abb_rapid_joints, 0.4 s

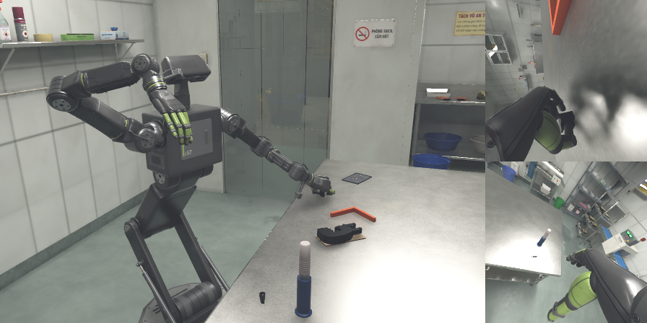R joints 4 126 29 111 -64 72 -144, 385 -303 473, 0 0 -100, 100 0 0, 96, tips 15 -12 123, 21 106 124, 4 106 125, -13 107 122, -28 104 102. L joints -17 55 -3 108 -7 -82 35, 324 576 11, -31 66 -68, -90 -43 0, 15, tips 17 -26 106, 18 -68 107, 7 -43 75, -10 -40 66, -21 -39 60. Torso joints 396. Base. Camera 1331 -984 749, -67 68 -30, 71 70 -2
T_ROB_R: MoveAbsJ [4.5,125.9,29.4,111.2,-64.2,72.3,-144.0], vmax, fine, tool0;
T_ROB_R: g_MoveTo 96.0;
T_ROB_R: Set_thumb [15.0,-12.0,123.1];
T_ROB_R: Set_index [21.1,105.6,124.2];
T_ROB_R: Set_middle [3.9,106.2,125.3];
T_ROB_R: Set_ring [-12.5,106.7,121.6];
T_ROB_R: Set_little [-28.2,104.4,102.2];
T_ROB_L: MoveAbsJ [-16.8,55.1,-3.5,107.6,-6.6,-81.9,34.7], vmax, fine, tool0;
T_ROB_L: g_MoveTo 14.8;
T_ROB_L: Set_thumb [17.4,-25.8,106.2];
T_ROB_L: Set_index [17.5,-67.7,107.3];
T_ROB_L: Set_middle [6.6,-43.5,74.7];
T_ROB_L: Set_ring [-9.7,-40.2,65.8];
T_ROB_L: Set_little [-20.8,-39.4,59.9];
Set_torso [395.6];
Set_base [0.0,0.0,0.0];

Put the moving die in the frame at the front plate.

T_ROB_L: g_MoveTo 0.0;
T_ROB_L: Set_thumb [18.5,-39.8,101.0];
T_ROB_L: Set_index [19.5,-55.1,102.2];
T_ROB_L: Set_middle [6.6,-43.5,70.0];
T_ROB_L: Set_ring [-9.7,-40.2,61.7];
T_ROB_L: Set_little [-20.9,-39.5,55.8];
Set_base [0.2,-0.1,0.0];
